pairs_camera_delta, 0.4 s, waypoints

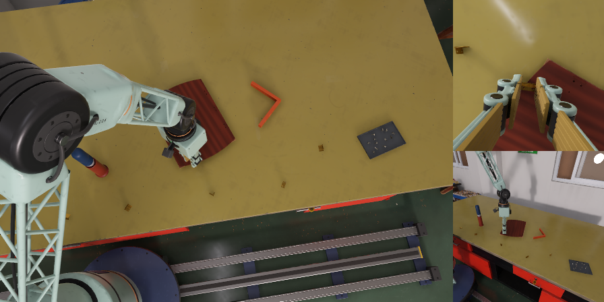R -119 25 1220, 4 38 92, -76 -59 27, 21. Base. Camera 1235, -1 -30 -95

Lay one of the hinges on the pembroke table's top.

position x=-53 y=-28 z=+5 rotation rx=+1.3 ry=+5.8 rz=+15.5 grip=-21
